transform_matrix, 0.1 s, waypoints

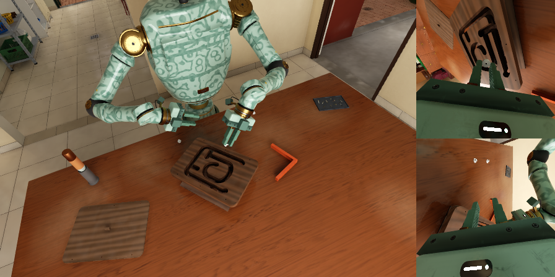R 364 -116 187, -2 84 -54, -4 54 84, 30. L 525 -36 169, 20 -59 -78, 10 81 -58, 17. Base. Camera 1044 -242 840, -64 16 -75, 37 92 -11
right matrix: -0.999 -0.039 -0.017 0.364 -0.035 0.543 0.839 -0.116 -0.023 0.839 -0.544 0.187; gripper: 0.030
left matrix: -0.975 0.101 0.196 0.525 -0.034 0.807 -0.590 -0.036 -0.218 -0.582 -0.783 0.169; gripper: 0.017
base: 0.000 0.000 0.000

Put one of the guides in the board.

right matrix: -0.997 -0.070 -0.025 0.329 -0.071 0.802 0.593 -0.147 -0.021 0.593 -0.805 0.171
left matrix: -0.948 0.075 0.309 0.558 0.016 0.982 -0.188 -0.048 -0.318 -0.173 -0.932 0.151; gripper: 0.014
